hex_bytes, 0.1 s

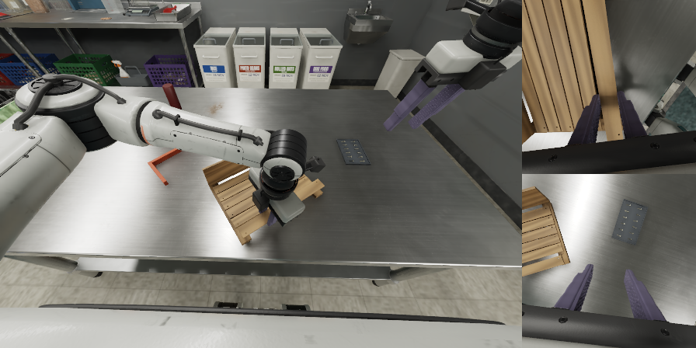R 341 247 359, -3 98 20, 99 1 14, 56. L 18 440 213, -7 99 11, 55 13 -82, 30. Base. Head 2 51. Camera 502, 0 78 63, 100 0 0

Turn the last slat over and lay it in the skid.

8008008008008008009027FC8098307FC80181CCF8800800800800800
